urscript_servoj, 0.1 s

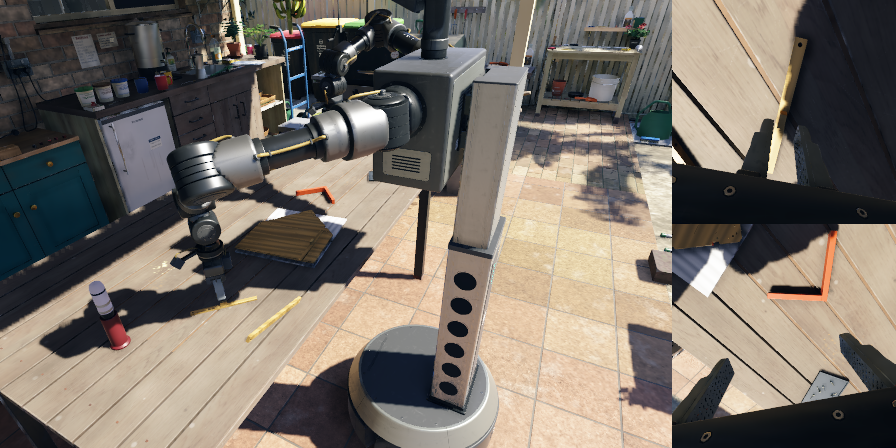R joints 111 34 -119 117 -67 7 -70, 469 -251 237, 0 -1 -100, 87 -50 0, 110. L joints 85 56 -121 95 -55 -5 -5, 459 447 52, 0 0 -100, 72 -69 0, 23. Torso joints 782. Base. Camera -248 1042 767, 42 -75 -51, -88 -47 -4
servoj([1.9292, 0.5962, -2.0809, 2.0490, -1.1756, 0.1272, -1.2198]) # right
rq_move(0) # right
servoj([1.4860, 0.9719, -2.1104, 1.6567, -0.9665, -0.0934, -0.0928]) # left
rq_move(202) # left
set_torso([0.782])
set_base([0.000, 0.000, 0.0000])

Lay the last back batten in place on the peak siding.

servoj([1.4334, 0.9560, -2.1114, 1.6139, -0.9195, -0.1027, -0.1157]) # left
